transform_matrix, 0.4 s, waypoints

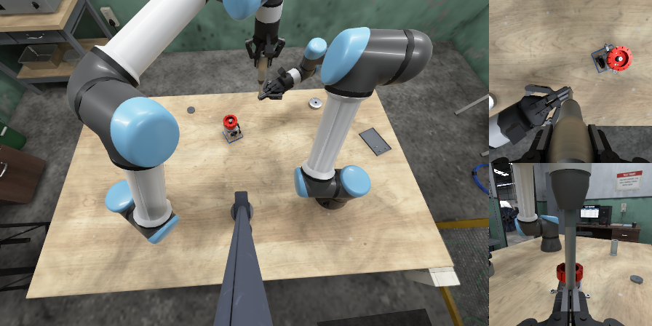R 504 -130 186, -46 88 -12, 89 46 -1, 1. L 494 -111 372, 1 0 -100, 0 100 0, 37. Camera -103 -4 839, 38 -2 -92, -6 -100 0
right matrix: -0.052 0.886 -0.460 0.504 0.113 0.463 0.879 -0.130 0.992 -0.006 -0.125 0.186; gripper: 0.001
left matrix: -1.000 0.002 0.014 0.494 0.002 1.000 0.000 -0.111 -0.014 0.000 -1.000 0.372; gripper: 0.037

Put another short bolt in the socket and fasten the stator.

right matrix: -0.052 0.886 -0.460 0.505 0.113 0.463 0.879 -0.132 0.992 -0.006 -0.125 0.186; gripper: 0.014
left matrix: -1.000 0.002 0.014 0.494 0.002 1.000 0.001 -0.111 -0.014 0.001 -1.000 0.373; gripper: 0.028
